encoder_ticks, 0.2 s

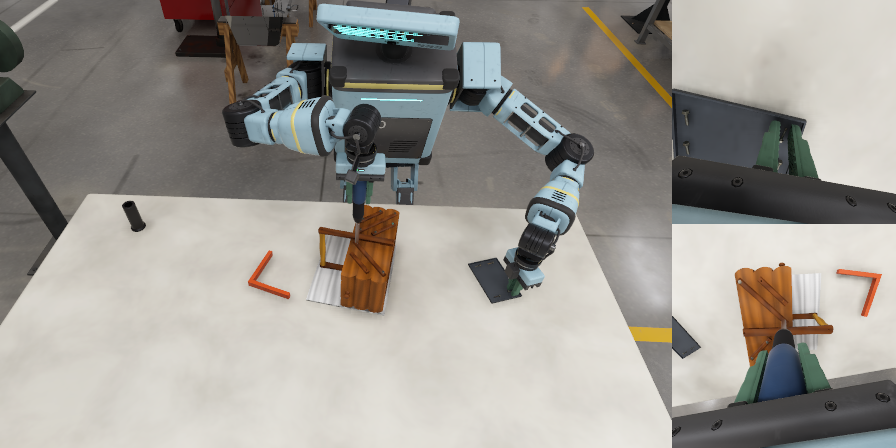R joints 121 25 -79 98 99 -103 75, 471 -83 1086, 0 0 -100, 1 -100 0, 34. L joints 77 56 -71 90 70 -78 142, 497 373 775, 0 0 -100, 95 33 0, 12. Torso joints 438. Base. Camera 1283 -98 1823, -70 -4 -71, -5 100 0
3423,2329,1146,3162,3175,878,2898,34,2921,2681,1239,3067,2846,1158,3659,12,438,0,0,2048

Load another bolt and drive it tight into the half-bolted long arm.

3419,2330,1145,3163,3173,881,2898,1,2921,2680,1239,3065,2846,1158,3659,0,438,0,0,2048
